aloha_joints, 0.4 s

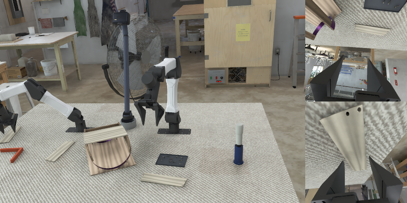R joints -74 47 58 76 115 93, 154 -755 29, -41 -9 -91, 22 -98 0, 69. L joints 11 -11 99 47 91 -3, 407 239 227, 69 -11 -71, 20 98 4, 68. Camera 1657 535 852, -91 -20 -37, -18 98 -8
[0.188, -0.195, 1.735, 0.822, 1.589, -0.044, 0.90, -1.298, 0.829, 1.012, 1.322, 2.006, 1.630, 0.93]

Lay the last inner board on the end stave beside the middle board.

[0.188, -0.195, 1.735, 0.822, 1.589, -0.044, 0.90, -1.310, 0.836, 1.044, 1.283, 2.005, 1.615, 0.93]
